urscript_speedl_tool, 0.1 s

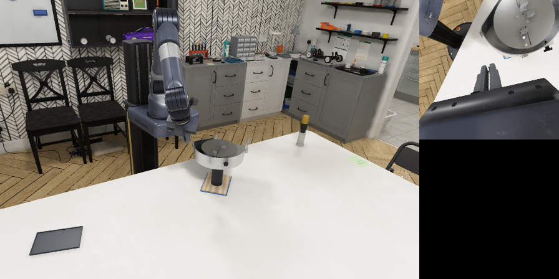R -65 512 972, 12 89 45, 97 0 -26, 6. Base. Camera 776, 2 46 89, 100 -5 0

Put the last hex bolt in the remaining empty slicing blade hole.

speedl(in_tool([0.009, 0.002, 0.002, 0.00, 0.00, 0.00]), a=5)
rq_move(255)
set_base([0.048, 0.246, 0.00])
